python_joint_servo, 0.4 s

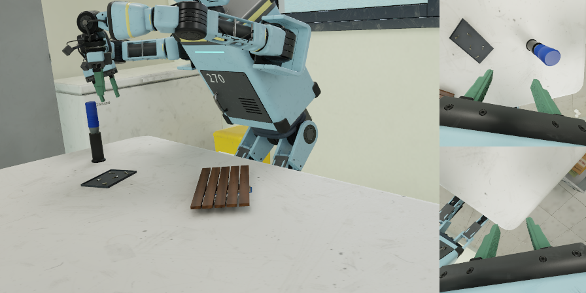R joints 118 58 -76 110 106 -100 7, 448 -270 183, -17 15 -97, 72 -66 -23, 48. L joints 140 -3 -103 51 114 -92 21, 599 -18 246, 0 0 -100, -50 -87 0, 70. Torso joints 357. Base. Camera 1344 1534 453, -59 -77 -24, -78 62 -8
right.servo_j([2.052, 1.015, -1.326, 1.923, 1.844, -1.744, 0.123])
right.gripper.move(0.048)
left.servo_j([2.445, -0.050, -1.804, 0.883, 1.993, -1.603, 0.373])
left.gripper.move(0.070)
torso.move(0.357)
base.move(0.000, 0.000, 0.000)

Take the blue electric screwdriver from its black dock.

right.servo_j([2.052, 1.015, -1.326, 1.925, 1.845, -1.744, 0.125])
left.servo_j([2.446, -0.047, -1.804, 0.889, 1.994, -1.601, 0.375])
base.move(-0.001, -0.047, 0.000)
